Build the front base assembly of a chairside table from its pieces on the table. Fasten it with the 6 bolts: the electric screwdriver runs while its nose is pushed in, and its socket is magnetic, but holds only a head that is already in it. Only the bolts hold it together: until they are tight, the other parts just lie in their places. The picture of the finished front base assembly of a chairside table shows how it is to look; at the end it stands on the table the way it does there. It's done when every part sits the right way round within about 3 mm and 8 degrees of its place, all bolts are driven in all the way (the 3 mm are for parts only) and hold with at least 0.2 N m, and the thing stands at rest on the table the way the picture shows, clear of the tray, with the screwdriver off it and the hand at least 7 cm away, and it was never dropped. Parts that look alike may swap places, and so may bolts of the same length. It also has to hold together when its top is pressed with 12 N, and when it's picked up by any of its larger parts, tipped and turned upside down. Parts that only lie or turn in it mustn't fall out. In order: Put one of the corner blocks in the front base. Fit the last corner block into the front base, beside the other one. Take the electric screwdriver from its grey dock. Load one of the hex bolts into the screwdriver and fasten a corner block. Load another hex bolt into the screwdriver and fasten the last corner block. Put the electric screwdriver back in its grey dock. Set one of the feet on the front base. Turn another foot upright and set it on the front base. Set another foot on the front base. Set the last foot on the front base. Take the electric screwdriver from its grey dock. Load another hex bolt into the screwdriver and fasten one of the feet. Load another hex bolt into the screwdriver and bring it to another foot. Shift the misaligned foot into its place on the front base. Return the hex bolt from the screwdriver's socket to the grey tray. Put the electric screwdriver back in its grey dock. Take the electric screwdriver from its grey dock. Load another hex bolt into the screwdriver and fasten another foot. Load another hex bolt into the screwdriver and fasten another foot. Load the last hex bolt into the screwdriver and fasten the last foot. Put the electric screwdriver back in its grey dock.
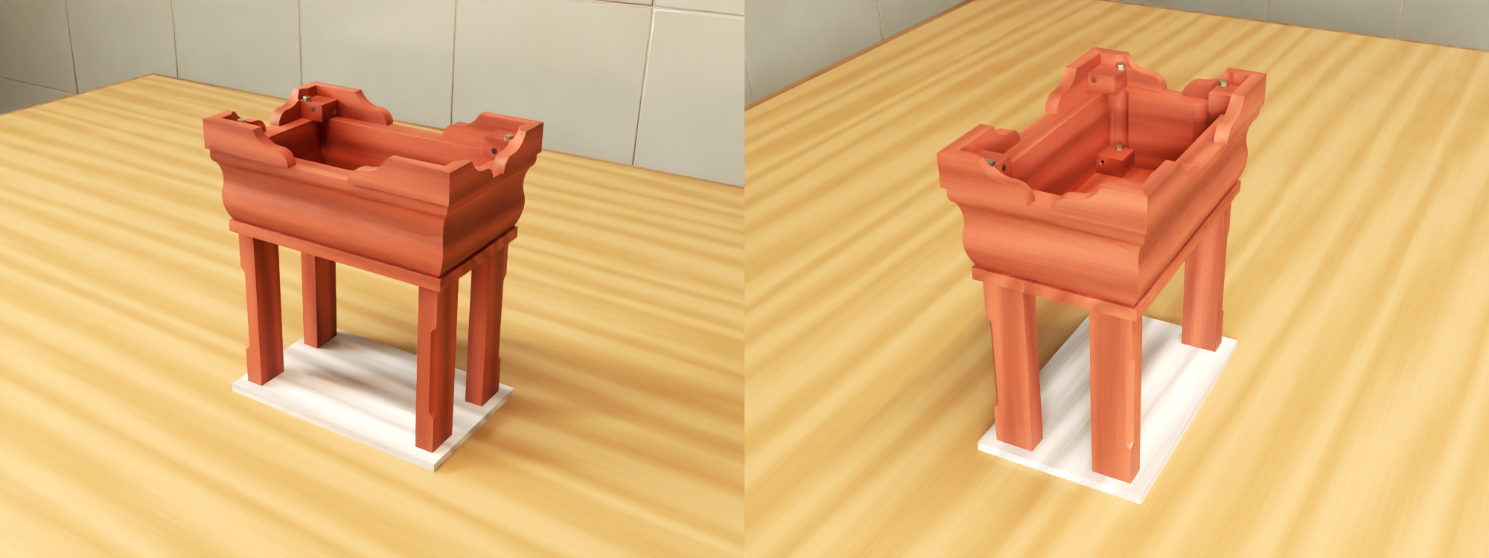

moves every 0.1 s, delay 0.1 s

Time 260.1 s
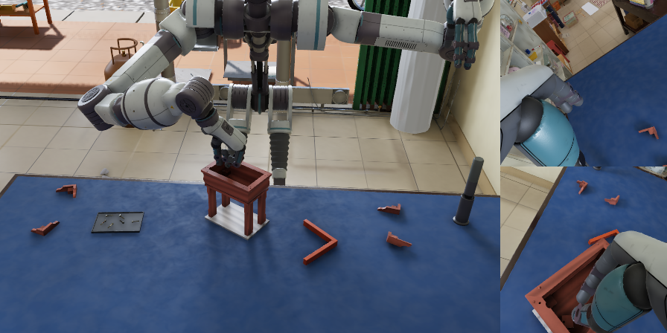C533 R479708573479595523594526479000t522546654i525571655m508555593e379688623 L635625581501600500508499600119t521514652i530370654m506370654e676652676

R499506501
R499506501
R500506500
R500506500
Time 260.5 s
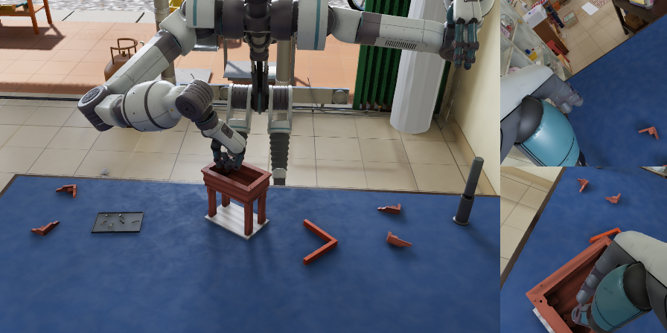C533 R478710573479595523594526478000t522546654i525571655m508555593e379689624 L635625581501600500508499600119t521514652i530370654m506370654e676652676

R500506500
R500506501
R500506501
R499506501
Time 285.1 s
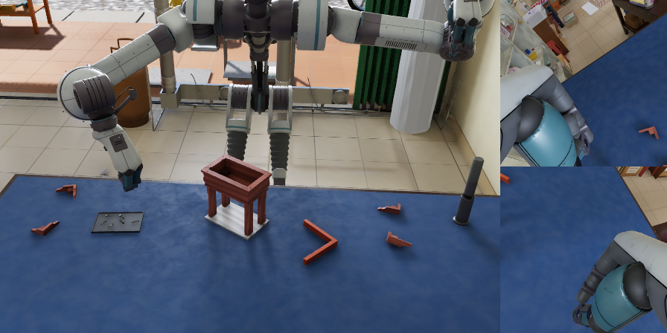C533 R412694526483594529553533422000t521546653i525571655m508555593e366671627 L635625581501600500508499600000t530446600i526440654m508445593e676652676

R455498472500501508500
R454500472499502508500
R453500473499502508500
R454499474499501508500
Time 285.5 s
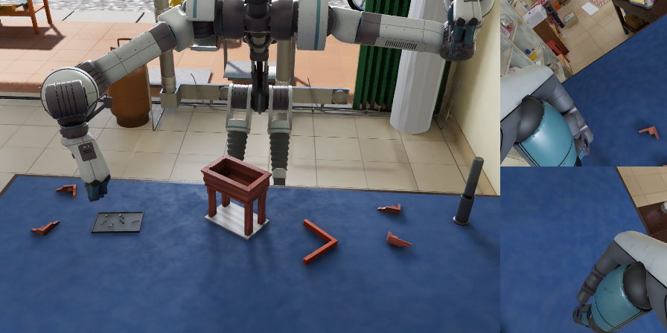C533 R392693516475592530548539421000t521546653i525571655m508555593e369665622 L635625581501600500508499600000t530446600i526440654m508445593e676652676

R457497475499501507500e509481487
R460496476499501506500
R465497479499501505500
R472500483499500504500
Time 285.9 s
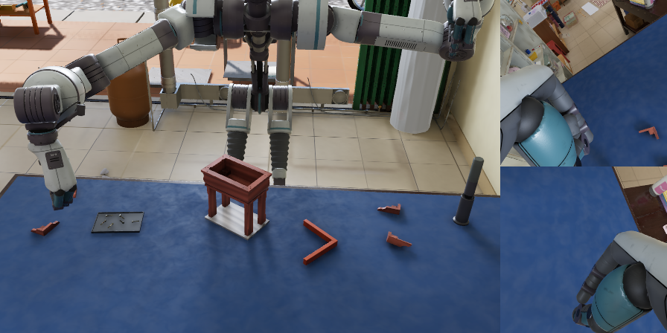C533 R375692507469590531543543421000t521546653i525571655m508555593e374658616 L635625581501600500508499600000t530446600i526440654m508445593e676652676

R477500486
R484499489499500502500
hold
R498500498
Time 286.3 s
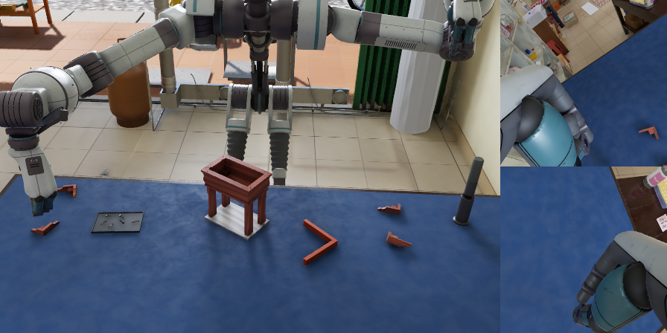C533 R368692503467589531542543420000t521546653i525571655m508555593e377655613 L635625581501600501508499600000t530446600i526440654m508445593e676652676

hold
R500500500
hold
hold
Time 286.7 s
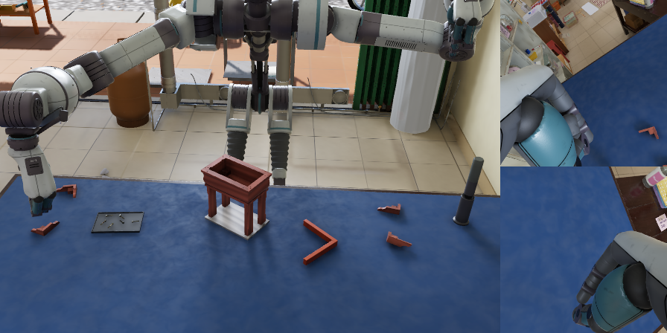C533 R368692502466589530542543420000t521546653i525571655m508555593e377655613 L635625581501600500508499600000t530446600i526440654m508445593e676652676

hold
L500502499500501500500
L498505498501502500500
L496509496501504501500
L494513494501506502500e498510495
L492518492502509502500e497514492
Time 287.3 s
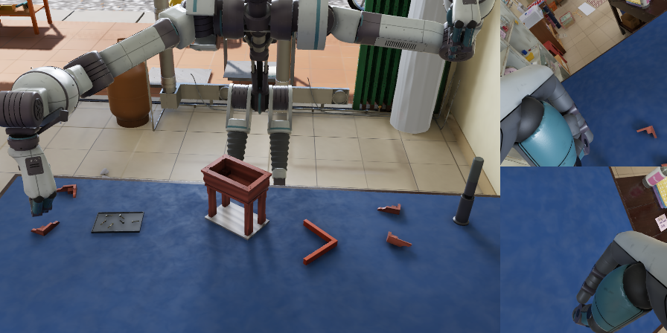C533 R368692503466589530542543420000t521546653i525571655m508555593e377655613 L634627580500600501512499599000t530446600i526440654m508445593e676654675

L490522490503511502500e496516490
L486525488503513503500
L482529486502515504500e494521487
L478531485502517505500e492525483
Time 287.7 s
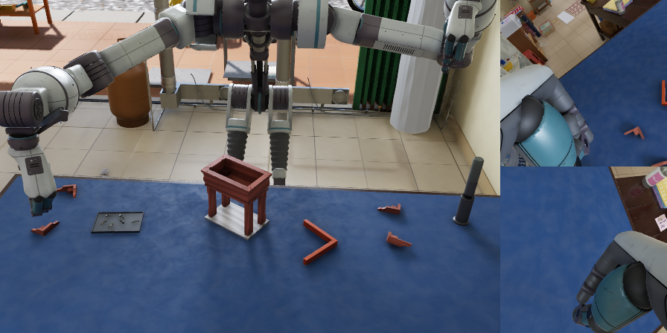C533 R368692502466589530542543420000t521546653i525571655m508555593e377655613 L629637576497600506528495596000t530446600i526440654m508445593e674660671

L473533483502519505500e490526480
L468534481501521506500
L462536481500522507500e487526477
L457536481499524507500
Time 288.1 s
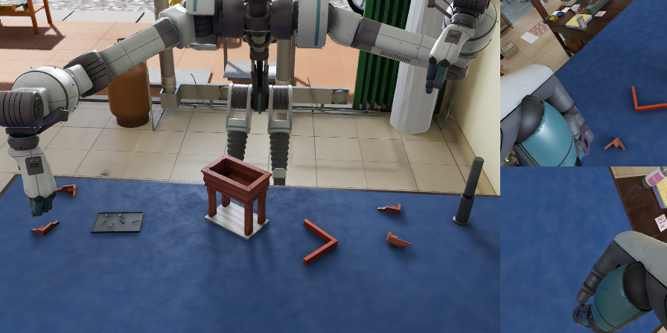C533 R368692502466589530542543420000t521546653i525571655m508555593e377655613 L617650570492599510554496584000t530446600i526440654m508445593e670670663

L451534480499525508500e483526470
L445532480498526508500e481523468
L439531481497526509500e479522467
L434529484496527510500e477520465
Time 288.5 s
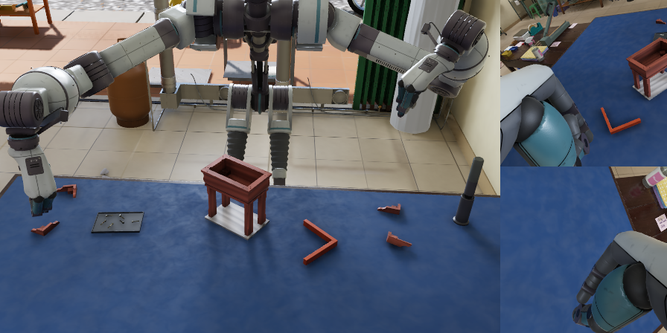C533 R368692502466589530542543420000t521546653i525571655m508555593e377655613 L596664562486598512580504560000t530446600i526440654m508445593e662679649

L430527486495527510500e475517464
L427524488494527510500e473514463
L425521491494527511500e472511462
L423519494494526511500e471508461
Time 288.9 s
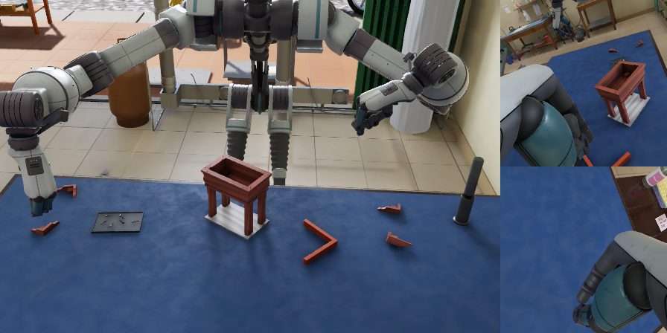C533 R368692502466589530542543420000t521546653i525571655m508555593e377655613 L567675557478597513595518524000t530446600i526440654m508445593e650685634

L423517498494525510500e469505461
L423513502493525510500e468501462
L425512505493523510500e468498464
L428512508494522510500e469496466
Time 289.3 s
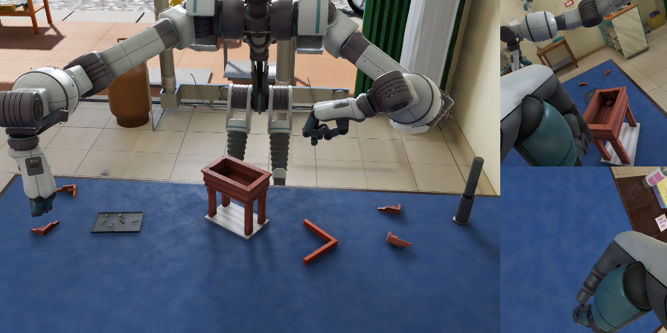C533 R368692502466589530542543420000t521546653i525571655m508555593e377655613 L535681557470594514594532487000t530446600i526440654m508445593e637685618

L432511510494520509500e469493468
L436511512495519508500e469491470
L441510514495517507500e471489472
L447510515495516506500e472489474
